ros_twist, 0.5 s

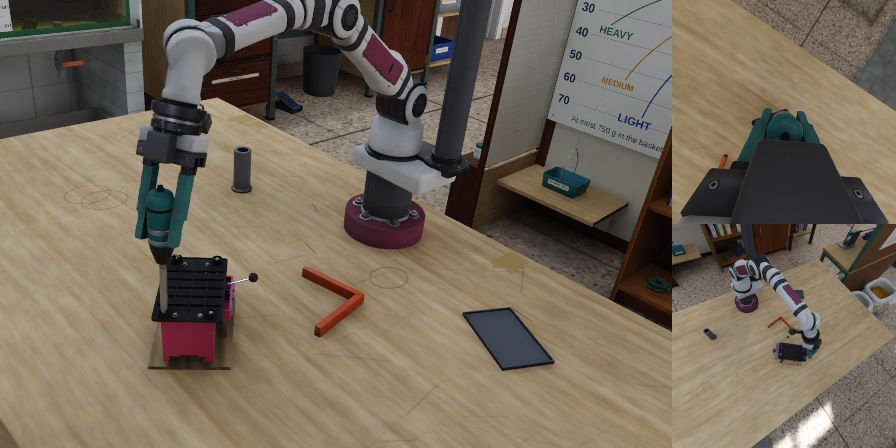R 591 102 236, 32 16 -93, 46 -89 0, 37. Camera 973 785 699, -63 -60 -49, -72 68 9

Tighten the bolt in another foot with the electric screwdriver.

twist: {linear: {x: 0.001, y: 0.000, z: -0.007}, angular: {x: 0.00, y: 0.00, z: 0.00}}
gripper: {position: 0.027}
